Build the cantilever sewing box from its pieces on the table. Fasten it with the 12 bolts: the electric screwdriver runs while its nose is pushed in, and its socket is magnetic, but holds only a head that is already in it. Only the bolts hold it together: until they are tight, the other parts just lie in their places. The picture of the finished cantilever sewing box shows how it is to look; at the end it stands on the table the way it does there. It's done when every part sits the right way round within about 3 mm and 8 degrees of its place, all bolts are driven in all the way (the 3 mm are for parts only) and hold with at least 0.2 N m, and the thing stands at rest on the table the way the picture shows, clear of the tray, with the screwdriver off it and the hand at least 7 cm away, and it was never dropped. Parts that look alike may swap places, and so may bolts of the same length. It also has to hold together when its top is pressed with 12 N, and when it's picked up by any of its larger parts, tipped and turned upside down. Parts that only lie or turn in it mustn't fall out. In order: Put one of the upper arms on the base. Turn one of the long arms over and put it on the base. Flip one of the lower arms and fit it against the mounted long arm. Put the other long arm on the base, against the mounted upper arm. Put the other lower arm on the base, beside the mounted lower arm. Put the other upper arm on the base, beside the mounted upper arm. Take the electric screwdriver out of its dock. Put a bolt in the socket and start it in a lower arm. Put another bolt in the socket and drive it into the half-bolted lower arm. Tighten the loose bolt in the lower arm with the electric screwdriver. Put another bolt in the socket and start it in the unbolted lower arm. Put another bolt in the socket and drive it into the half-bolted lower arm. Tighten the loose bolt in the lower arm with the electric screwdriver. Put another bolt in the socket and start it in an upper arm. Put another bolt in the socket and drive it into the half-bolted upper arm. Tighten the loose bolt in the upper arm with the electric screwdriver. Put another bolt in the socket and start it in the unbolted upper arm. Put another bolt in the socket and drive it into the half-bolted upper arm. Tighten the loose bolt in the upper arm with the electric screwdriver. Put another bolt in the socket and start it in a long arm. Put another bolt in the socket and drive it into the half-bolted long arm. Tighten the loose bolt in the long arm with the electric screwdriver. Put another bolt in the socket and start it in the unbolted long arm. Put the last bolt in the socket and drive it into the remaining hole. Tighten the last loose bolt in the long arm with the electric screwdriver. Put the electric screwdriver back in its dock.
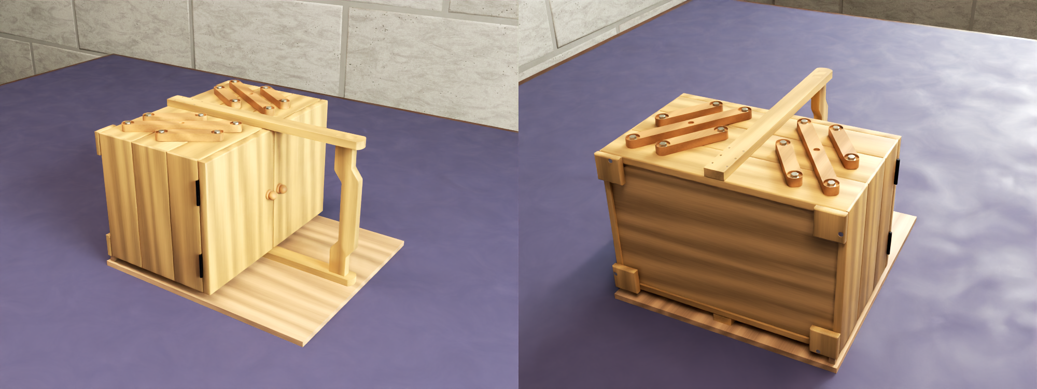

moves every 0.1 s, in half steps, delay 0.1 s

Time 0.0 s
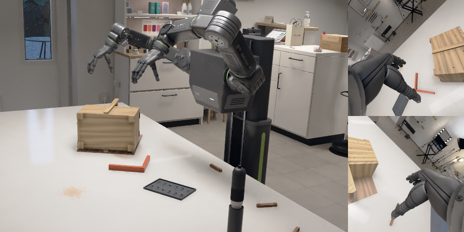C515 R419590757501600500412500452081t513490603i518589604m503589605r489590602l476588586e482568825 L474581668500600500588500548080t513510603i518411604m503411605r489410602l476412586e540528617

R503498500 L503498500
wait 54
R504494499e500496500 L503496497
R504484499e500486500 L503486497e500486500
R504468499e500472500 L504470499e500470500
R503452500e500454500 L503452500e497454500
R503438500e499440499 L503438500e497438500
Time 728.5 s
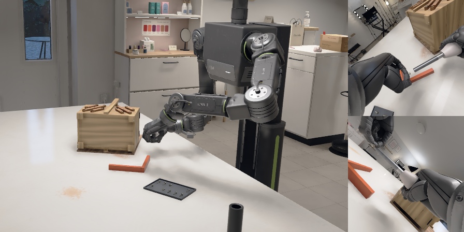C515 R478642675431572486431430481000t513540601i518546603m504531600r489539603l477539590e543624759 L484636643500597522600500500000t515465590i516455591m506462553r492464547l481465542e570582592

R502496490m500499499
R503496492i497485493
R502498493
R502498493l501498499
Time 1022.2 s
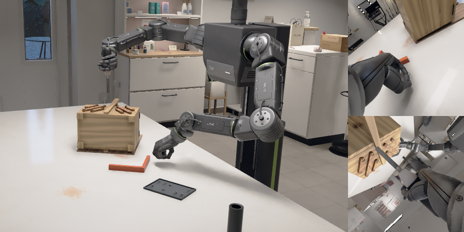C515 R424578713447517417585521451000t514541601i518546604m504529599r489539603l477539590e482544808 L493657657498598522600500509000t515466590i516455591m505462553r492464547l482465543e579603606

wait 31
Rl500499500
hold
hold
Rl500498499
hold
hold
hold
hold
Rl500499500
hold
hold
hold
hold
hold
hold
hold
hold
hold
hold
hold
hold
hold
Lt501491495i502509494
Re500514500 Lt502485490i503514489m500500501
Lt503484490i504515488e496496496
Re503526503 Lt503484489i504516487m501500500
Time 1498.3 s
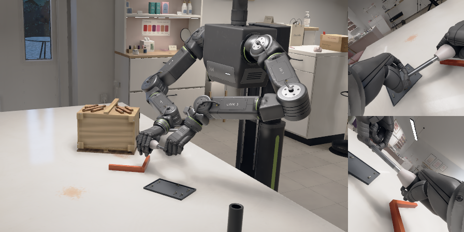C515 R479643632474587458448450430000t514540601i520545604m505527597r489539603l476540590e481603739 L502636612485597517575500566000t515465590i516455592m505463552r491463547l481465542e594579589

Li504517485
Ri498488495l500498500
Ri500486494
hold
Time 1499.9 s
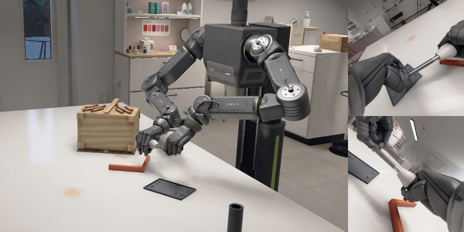C515 R478643634474587458448450430000t513540601i518546604m505527597r489539603l477539590e481603741 L502636612485597517575500566000t517465591i516455592m505463552r491463547l481465542e594579589

R487500515e490494510
R490502512
Rm500499499
R497498506
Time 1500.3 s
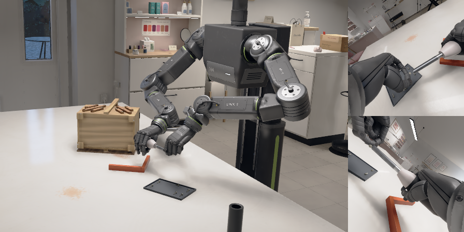C515 R476643635474587458448450430000t513540601i518546604m505527597r489539603l477539590e480602742 L502636612485597517575500566000t517465591i516455592m505463552r491463547l481465542e594579589

hold
Lt502484490
hold
hold
Rl501499500
hold
hold
Rl501498499
hold
hold
Lt501485490
hold
hold
hold
hold
Rt503516493 Li504517485
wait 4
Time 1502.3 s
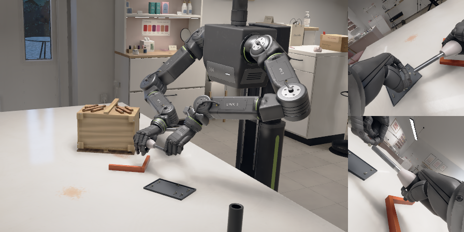C515 R476643636474587458448450430000t513540601i518546604m505527596r489539603l477539590e479602743 L502636612485597517575500566000t517465591i516455592m505463552r491463547l481465542e594579589

hold
hold
hold
hold
Lt500485490
hold
hold
Rl500499500
Ri499486494
hold
hold
hold
hold
Rl501498499
hold
Rt502516493
hold
hold
hold
hold
Lt499485490
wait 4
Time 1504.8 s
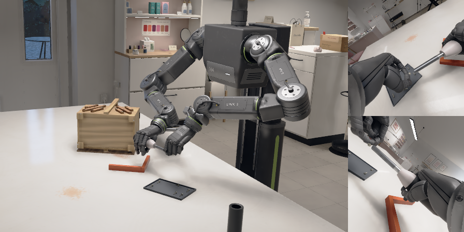C515 R476643636474587458448450430000t513540601i518546604m505527596r489539603l476540591e479602743 L502636612485597517575500566000t516465591i516455592m505463552r491463547l481465542e594579589

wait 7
Rl500499500
hold
hold
hold
hold
Rl501498499
hold
hold
Rl501499500
hold
hold
hold
Li504517484
hold
Rl502498499
Lt499485490
hold
hold
hold
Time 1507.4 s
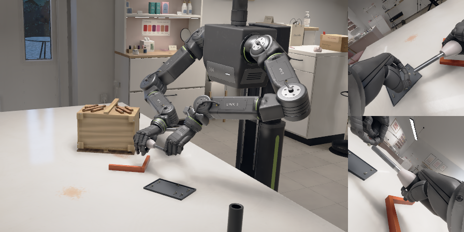C515 R476643636474587458448450430000t513540601i518546604m505527596r489539603l477539590e479602743 L502636612485597517575500566000t515465590i516455592m505463552r491463547l481465542e594579589

hold
hold
Rl501499500
Ri499485493
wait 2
Rl502498499
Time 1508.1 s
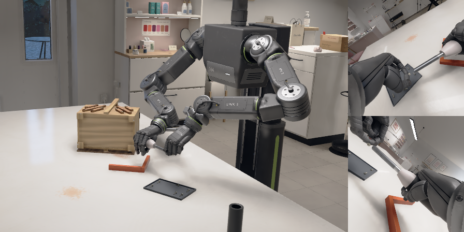C515 R476643636474587458448450430000t513539602i517546604m505527596r489539603l476539590e479602743 L502636612485597517575500566000t515465590i516455592m505463552r491463547l481465542e594579589

hold
hold
hold
Rl501499500
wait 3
Rl502498499
hold
hold
R501498501
R502500496
R503502492
R505502490
R506500495
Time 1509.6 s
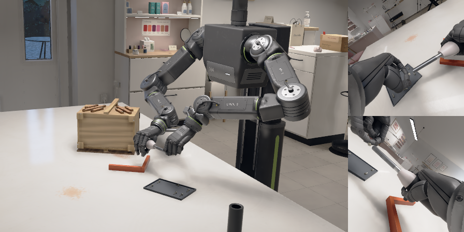C515 R476644634474587458448450430000t513539602i517546604m505527596r489539603l476539590e480603741 L502636612485597517575500566000t515465590i516455592m505463552r491463547l481465542e594579589

Rl501499500
R503496500
hold
Rl501498499
Ri500486494
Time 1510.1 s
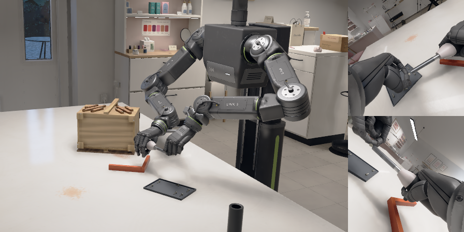C515 R477644634474587458448450430000t513539602i517546604m505527596r489539603l476539591e480603741 L502636612485597517575500566000t515465590i516455592m505463552r491463547l481465542e594579589

Li504517485
hold
Ri498485493l501498499
hold
Rl501498499
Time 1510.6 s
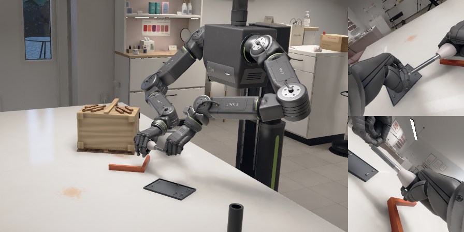C515 R477644634474587458448450430000t514539602i519545603m505527596r489539603l477539590e480603741 L502636612485597517575500566000t515465590i516455592m505463552r491463547l481465542e594579589

hold
hold
Rl501499500
hold
hold
hold
Rl502498499
hold
hold
hold
Ri497485493
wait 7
Rt503517493
hold
hold
Ri497485492
hold
hold
hold
Rt503518492 Lt501485489
hold
hold
Ri497485493
hold
hold
Ri498485493
hold
Ri499485493
Ri500487494l501499500
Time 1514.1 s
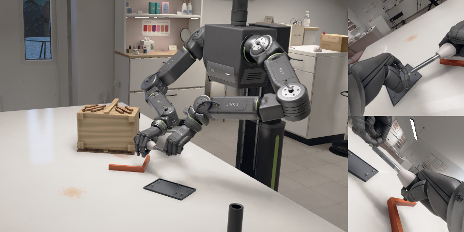C515 R477644634474587458448450430000t513539602i515546604m505527596r489539603l477539590e480603741 L502636612485597517575500566000t515465590i516455592m505463552r491463547l481465542e594579589

Ri501488495
Rt503519491i503489496l501499500
hold
Rt503517492i501486494
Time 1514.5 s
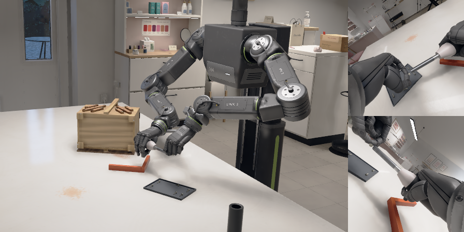C515 R477644634474587458448450430000t514540601i517547604m505527596r489539603l476539591e480603741 L502636612485597517575500566000t515465590i516455592m505463552r491463547l481465542e594579589

Rt502516493i499484493
hold
Ri500485493
Ri497483492
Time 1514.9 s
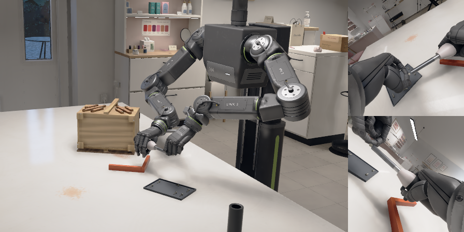C515 R477644634474587458448450430000t515539602i520545604m505527596r489539603l477539591e480603741 L502636612485597517575500566000t515465590i516455592m505463552r491463547l481465542e594579589

Ri496483492l501498499
hold
Ri498484492
Rt502517492
Ri499485493
Rt502518492i501487494
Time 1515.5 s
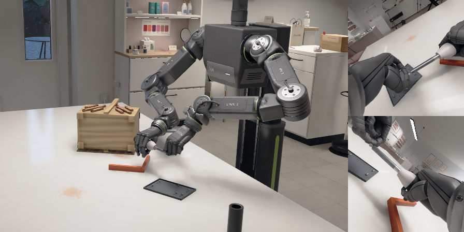C515 R477644634474587458448450430000t514539602i516546604m505527596r489539603l477539590e480603741 L502636612485597517575500566000t515465590i516455592m505463552r491463547l481465542e594579589

Ri501488495
Ri500486494
Ri498484492
Ri501487494 Lt501484489
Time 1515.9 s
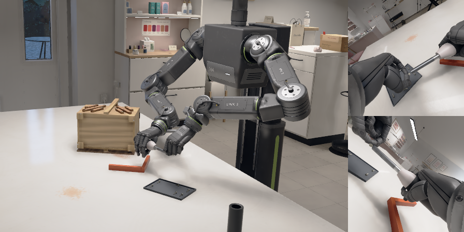C515 R477644634474587458448450430000t513539602i514546604m505527596r489539603l477539590e480603741 L502636612485597517575500566000t515465590i516455592m505463552r491463547l481465542e594579589

Ri502488495l500499500
R500496503i501487494
Ri500486494
Ri499485493m501500500l501498499
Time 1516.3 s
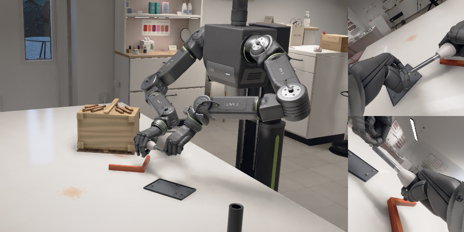C515 R477644634474587458448450430000t514539602i518546604m505527596r489539603l476539591e480603741 L502636612485597517575500566000t515465590i516455592m505463552r491463547l481465542e594579589

hold
Ri502487495m500499500
Ri500486494m500498499
Ri500485494l500499500
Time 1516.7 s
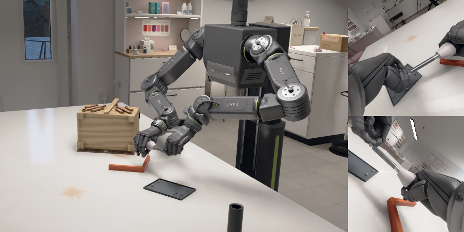C515 R476644634474587458448450430000t514539602i517546604m505527597r489539603l477539590e480603741 L502636612485597517575500566000t515465590i516455592m505463552r491463547l481465542e594579589

Ri501486494m500499499
Ri502487495
Ri500485493
Rt501517492i498484492
